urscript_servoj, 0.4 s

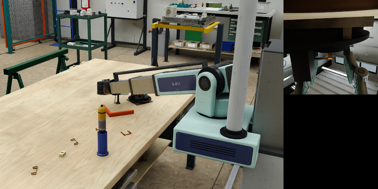R joints 24 73 156 155 -76 -97 -71, 595 -480 822, -56 -80 -18, 82 -57 0, 42. Torso joints 605. Base. Camera -204 1298 1488, 38 -86 -34, -91 -41 2
servoj([0.4145, 1.2658, 0.156, 0.155, -1.3329, -1.7011, -1.2322])
rq_move(144)
set_torso([0.605])
set_base([0.000, 0.000, 0.0000])

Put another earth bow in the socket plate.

servoj([0.4173, 1.2801, 0.154, 0.153, -1.3329, -1.6965, -1.2478])
